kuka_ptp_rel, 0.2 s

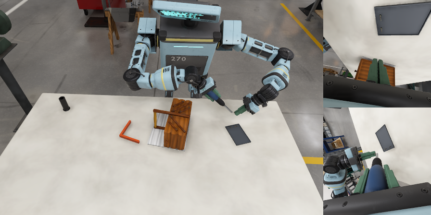R joints 98 12 -76 104 80 -59 88, 410 152 1024, -1 71 -71, 0 -71 -71, 34. L joints 66 75 -55 111 110 -65 114, 410 299 905, 0 -60 -80, 100 0 0, 2. Torso joints 443. Base. Camera 1283 -98 1823, -70 -4 -71, -5 100 0

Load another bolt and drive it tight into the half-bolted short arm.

R: GRIP(0.6)
L: PTP_REL {A1 0.03, A2 -0.67, A3 -0.16, A4 0.14, A5 -0.71, A6 0.21, A7 0.74}
L: GRIP(0.1)
